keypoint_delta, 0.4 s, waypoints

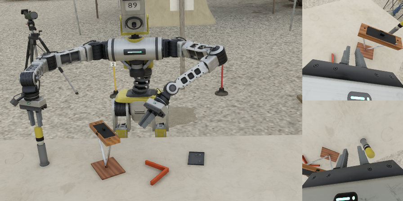R -538 650 1388, 0 100 0, -93 0 38, 30. L -67 678 1393, -64 61 -47, -59 0 81, 17. Base. Camera 922, -2 38 93, 100 4 0

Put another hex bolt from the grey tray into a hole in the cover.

R500500500501499499501499499 L560509485554546494576546503
